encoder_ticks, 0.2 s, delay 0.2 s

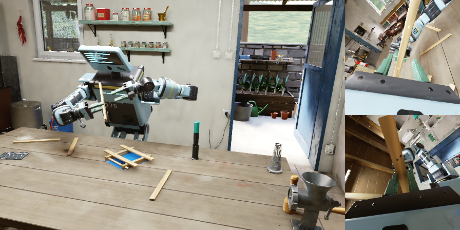R joints 100 9 -66 61 -11 68 36, 536 105 324, -41 86 31, -63 -2 -78, 24. L joints 136 72 -86 124 -57 34 -74, 480 159 372, 40 -85 -35, -64 1 -77, 52. Torso joints 363. Base. Camera 1918 852 691, -94 -22 -26, -24 97 3
3190,2149,1298,2744,1925,2820,2458,24,3590,2868,1068,3461,1402,2440,1202,52,363,0,0,2048

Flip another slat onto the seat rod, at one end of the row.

3183,2130,1306,2729,1931,2822,2445,0,3590,2868,1068,3461,1402,2439,1202,52,363,0,0,2048
